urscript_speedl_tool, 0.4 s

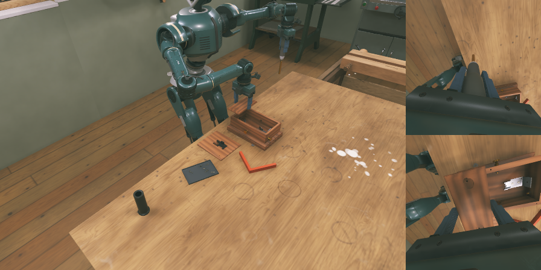R 172 754 1131, 0 100 1, 70 0 -71, 74. L 433 601 1449, 0 100 0, 28 0 -96, 35. Base. Camera 905, -3 65 76, 100 5 0

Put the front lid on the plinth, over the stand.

speedl(in_tool([0.000, 0.000, 0.000, 0.00, 0.00, 0.00]), a=5) # right
rq_move(107) # right
speedl(in_tool([0.000, 0.000, 0.000, 0.00, 0.00, 0.00]), a=5) # left
rq_move(254) # left
set_base([0.000, 0.009, 0.000])
